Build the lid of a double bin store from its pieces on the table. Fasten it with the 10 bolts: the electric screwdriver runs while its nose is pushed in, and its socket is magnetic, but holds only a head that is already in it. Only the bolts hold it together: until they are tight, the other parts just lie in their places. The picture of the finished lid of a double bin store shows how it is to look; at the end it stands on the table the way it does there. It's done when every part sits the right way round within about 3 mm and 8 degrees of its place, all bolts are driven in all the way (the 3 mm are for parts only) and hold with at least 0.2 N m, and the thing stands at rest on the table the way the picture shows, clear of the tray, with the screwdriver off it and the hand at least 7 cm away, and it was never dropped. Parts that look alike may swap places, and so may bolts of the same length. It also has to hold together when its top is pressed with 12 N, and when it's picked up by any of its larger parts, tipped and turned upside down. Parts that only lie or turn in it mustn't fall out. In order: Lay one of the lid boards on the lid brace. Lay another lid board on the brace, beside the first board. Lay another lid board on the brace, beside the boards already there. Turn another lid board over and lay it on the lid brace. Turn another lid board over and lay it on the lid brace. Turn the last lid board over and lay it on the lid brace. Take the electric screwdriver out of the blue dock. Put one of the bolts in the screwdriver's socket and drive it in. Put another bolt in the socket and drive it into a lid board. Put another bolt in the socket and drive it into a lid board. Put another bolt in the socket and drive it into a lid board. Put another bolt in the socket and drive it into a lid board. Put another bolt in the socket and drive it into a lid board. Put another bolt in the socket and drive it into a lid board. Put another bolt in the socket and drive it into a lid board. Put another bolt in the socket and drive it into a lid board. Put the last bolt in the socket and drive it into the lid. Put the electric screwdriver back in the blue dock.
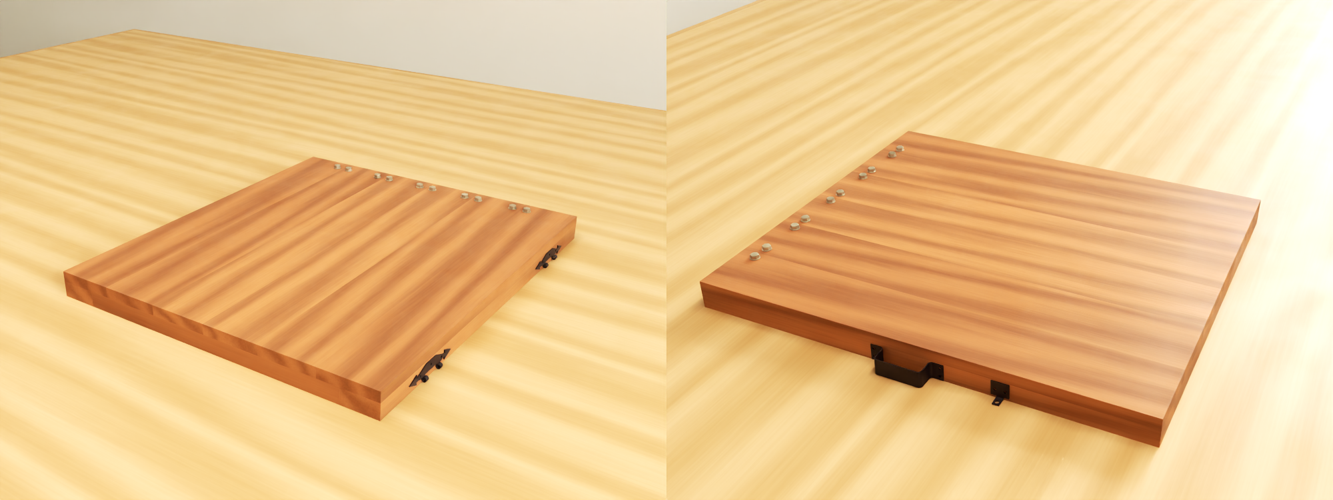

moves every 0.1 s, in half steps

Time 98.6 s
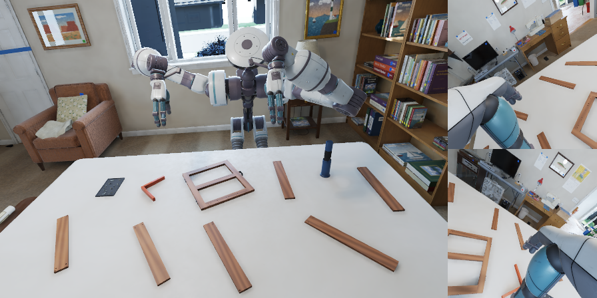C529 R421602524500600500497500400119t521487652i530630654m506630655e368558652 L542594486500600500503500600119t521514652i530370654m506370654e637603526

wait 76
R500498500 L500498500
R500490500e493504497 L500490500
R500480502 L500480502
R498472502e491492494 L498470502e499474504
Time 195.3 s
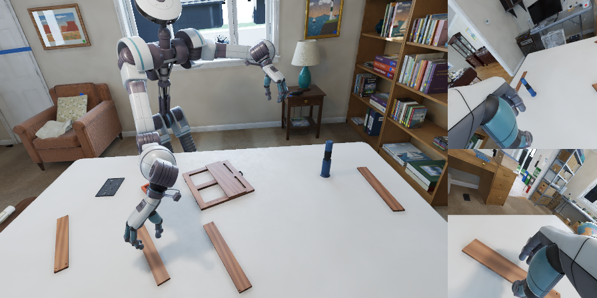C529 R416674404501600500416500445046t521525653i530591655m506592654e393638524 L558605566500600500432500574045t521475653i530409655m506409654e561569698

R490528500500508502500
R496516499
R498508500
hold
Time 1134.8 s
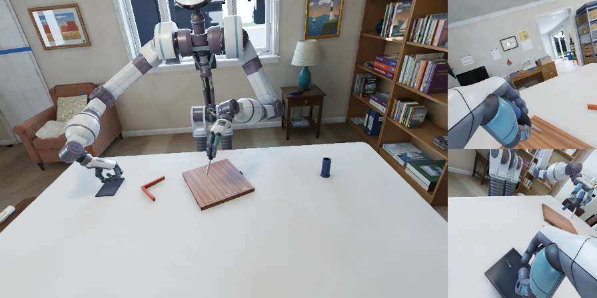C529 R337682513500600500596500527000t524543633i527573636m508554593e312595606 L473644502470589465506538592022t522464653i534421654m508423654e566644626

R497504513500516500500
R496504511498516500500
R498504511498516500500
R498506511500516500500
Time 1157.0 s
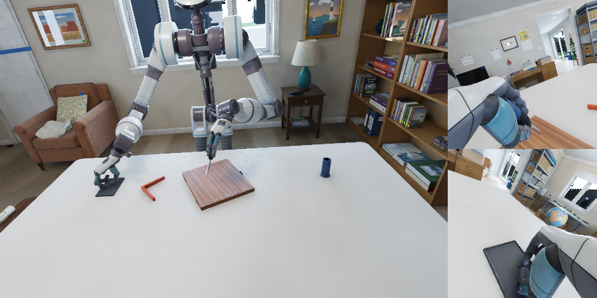C529 R330688510492599487416486447000t524545633i527573635m508554593e343634647 L473644502470589465506539592022t522464653i534421654m509422654e566645626

R500506500
R500500500
Rt501499501
hold
R498500500
hold
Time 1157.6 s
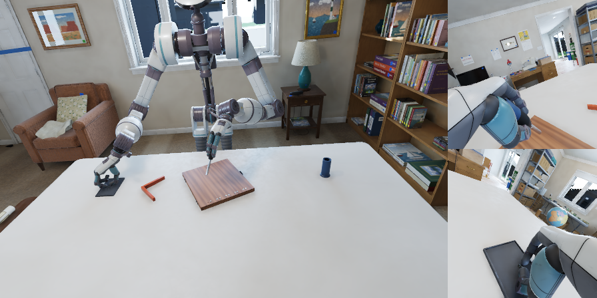C529 R330688510492599487416486447000t525544633i527573635m508554593e343634647 L473644502470589465506539592022t522464653i534421654m509422654e566645626

Rt500499501
R500500500
R500502500
R500504500
R500506500t499503500i500496500
R500508500t500504500i501495500 Lt503468489
Rt500504500i501495500
Rt500503501i501495500
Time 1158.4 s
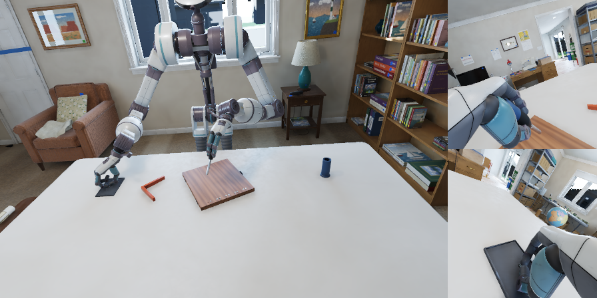C529 R330688510492599487416486447000t524548632i528568636m508554593e343634647 L474644502470589465506538592022t522464653i534421654m509422654e566645626

Rt500502501i500497500 Li498515495
Rt500502501
Rt500499500i500498499
Rt501501499i501496498m500500497
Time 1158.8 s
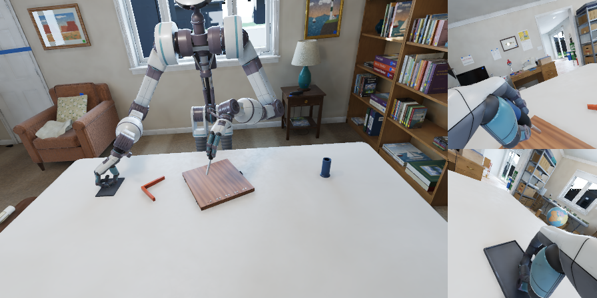C529 R330688510492599487416486447000t524550633i528566636m509554593e343634647 L474644502470589465506538592022t522464653i534422654m509422654e566645626

R498502500t500501499m500499496
R498494500m500500496
R500486500t500502499m500500496
R500478500
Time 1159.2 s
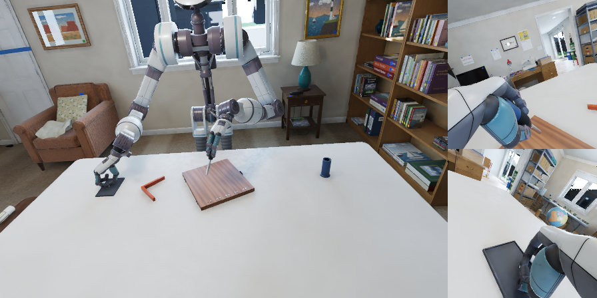C529 R330687510492599487416486447000t524549633i528565635m509554588e343634647 L473644502470589465506538592022t522464653i534422654m509422654e566645626

R500480500m500501497
R500490500
hold
hold
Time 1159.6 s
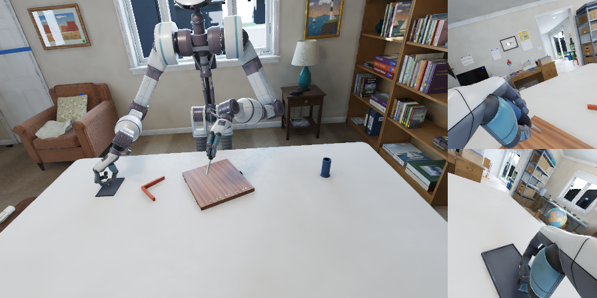C529 R330684510492599487416486447000t524549633i528565635m509555585e342633647 L473644502470589465506539592022t522464653i534422654m509422654e566645626

Rt501503499
Lt504468488
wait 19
Ri500498499
hold
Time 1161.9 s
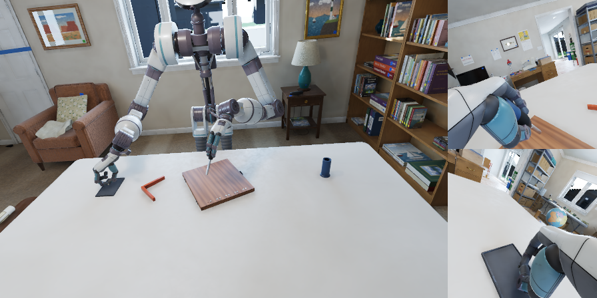C529 R330684510492599487416486447000t524549633i528565635m509555585e342633647 L473644502470589465506538592022t522464653i534422654m509422654e566645626

hold
hold
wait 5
R504496499500498500500
R508494498
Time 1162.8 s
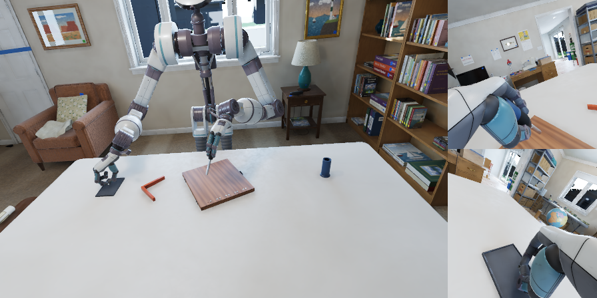C529 R331684510492599487417486446000t524549633i528565635m509555585e342633647 L473644502470589465506538592022t522464653i534422654m509422654e566645626

R518490496497494497500
R529486494495490495500
R543484491492486493500e492494512
R559484490490480490500
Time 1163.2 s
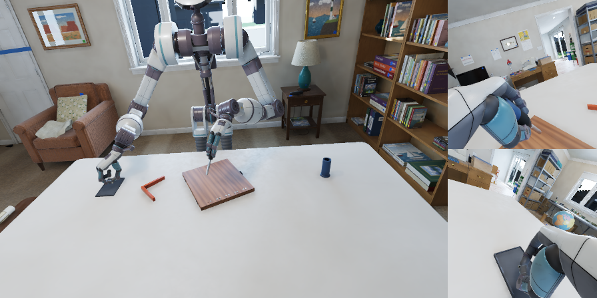C529 R339681508497598482421487440000t524549633i528565635m509555585e342633648 L473644502470589465506538592022t522464653i534422654m509422654e566645626

R567484486489476486500t501503498
R570484483486472484500
R572488483486472484500e486488511
R574492484488472484500
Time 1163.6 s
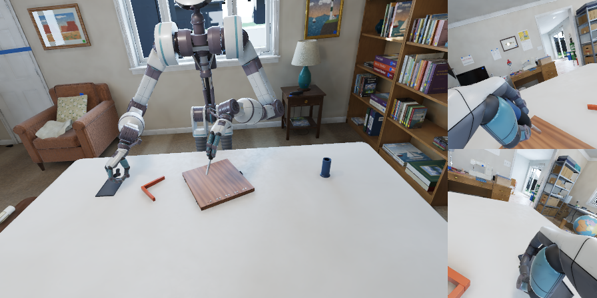C529 R355678504511596475433489426000t524549633i528565635m509555585e340631651 L473644502470589465506538592022t522464653i534422654m509422654e566645626

R576494484490472482500
R576494482490472482500
R576494482490470480500
R574496482490470480500e472480483
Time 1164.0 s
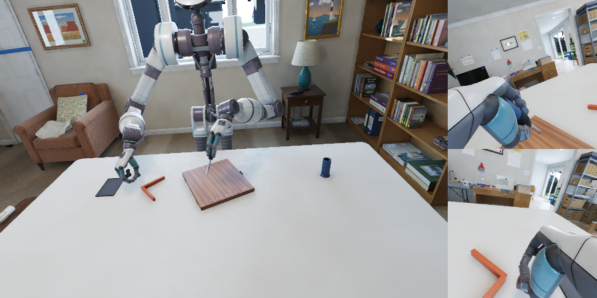C529 R372677500529592473449491414000t524549633i528565635m509555585e337629650 L473644502470589465506539592022t522464653i534422654m509422654e566645626

R574496482492472479500
R576496482493472479500
R576496482494470481500
R576496482496470480500
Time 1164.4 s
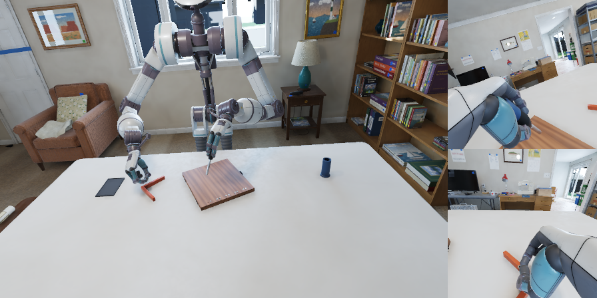C529 R390676497547585477467493406000t524549632i528565635m509555585e332625643 L473644502470589465506539592022t522464653i534422654m509422654e566645626

R574498482497472478500
R574498480497472478500
R574498482497472478500i500498500
R576498482499472478500
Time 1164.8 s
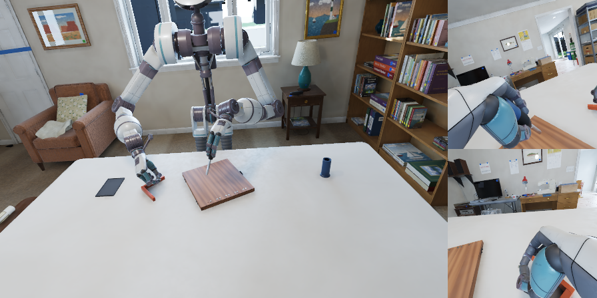C529 R407675494563577487486495401000t524549633i528565635m509555585e327621631 L473644502470589465506539592022t522464653i534422654m509422654e566645626

R576500482502470479500
R575500480502470479500t501504498
R574500480502472479500
R575502480504472481500
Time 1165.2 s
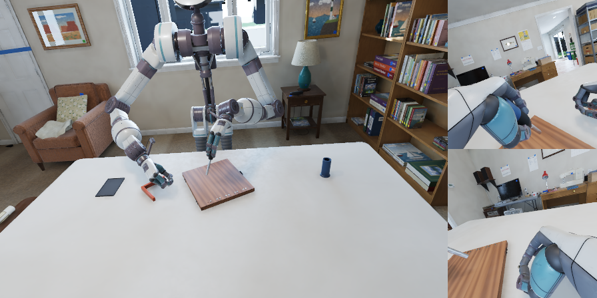C529 R424675490574567503507497400000t524549633i528564636m509555585e325616613 L473644502470589465506538592022t522464653i534422654m509422654e566645626

R578500481504472481500t501503498
R580500483506472480500
R581502485506472480500
R581500485506472482500
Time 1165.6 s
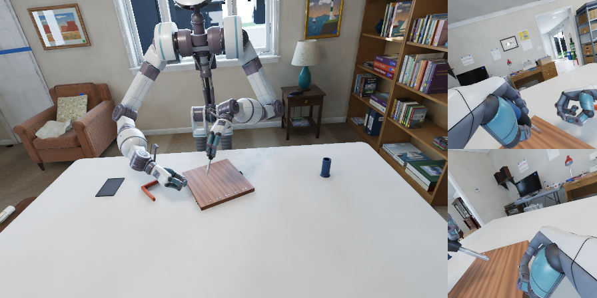C529 R442675488580555523528499404000t524549633i528564636m509555585e338624601 L473644502470589465506539592022t522464653i534422654m509422654e566645626

R578502490507474484500
R574500493507476484500
R565500497508480488500 Lt505468488
R553500499506484491500
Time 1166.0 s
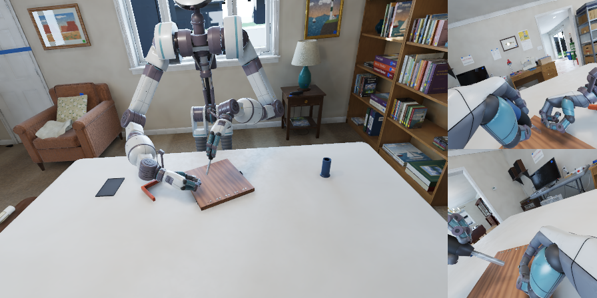C529 R457675487580545539544500410000t524549633i528564636m509555585e353630591 L473644502470589465506538592022t522464653i534421654m509422654e566645626

R535500499503490495500e527500474 Lt504468488
R523502501502496498500 Li497516495m499515494
R510498500
hold
